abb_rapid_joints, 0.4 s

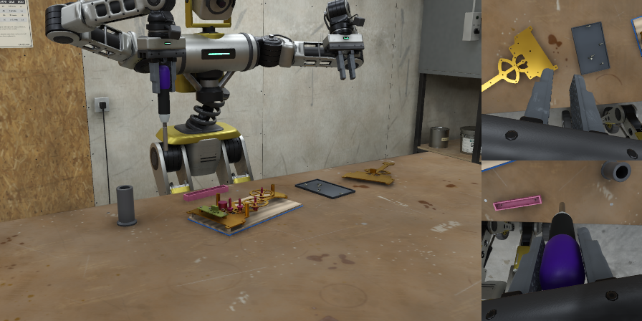R joints 127 62 -107 109 -69 99 31, 391 -286 313, 0 0 -100, 26 -97 0, 34. L joints 72 72 -40 125 -90 100 34, 397 287 317, 41 -11 -90, -26 -97 0, 20. Torso joints 383. Base. Camera 1567 -702 450, -85 46 -25, 47 88 -1
T_ROB_R: MoveAbsJ [127.0,62.0,-107.4,108.5,-69.2,99.3,30.6], vmax, fine, tool0;
T_ROB_R: g_MoveTo 34.4;
T_ROB_L: MoveAbsJ [71.5,72.1,-39.5,125.5,-90.5,99.7,34.4], vmax, fine, tool0;
T_ROB_L: g_MoveTo 19.6;
Set_torso [382.7];
Set_base [0.0,0.0,0.0];

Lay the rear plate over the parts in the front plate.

T_ROB_R: MoveAbsJ [127.1,61.9,-107.3,108.5,-69.1,99.4,30.6], vmax, fine, tool0;
T_ROB_R: g_MoveTo 0.0;
T_ROB_L: MoveAbsJ [67.4,74.3,-41.4,124.1,-92.5,97.5,37.4], vmax, fine, tool0;
T_ROB_L: g_MoveTo 23.6;
Set_base [0.0,0.1,0.0];
